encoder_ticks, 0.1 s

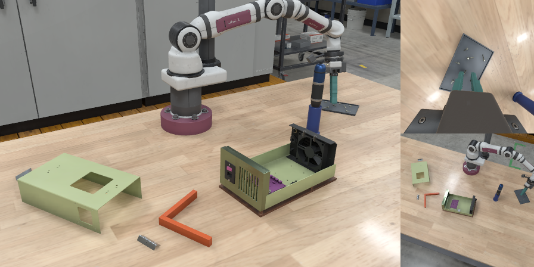R joints -83 71 45 -40 80 13, 131 534 28, 26 -8 -96, 78 -57 26, 17. Camera 1120 -579 583, -78 44 -44, 49 87 0
1103,2857,2559,1597,2956,2190,17

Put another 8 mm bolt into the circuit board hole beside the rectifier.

1083,2861,2565,1545,2959,2126,17
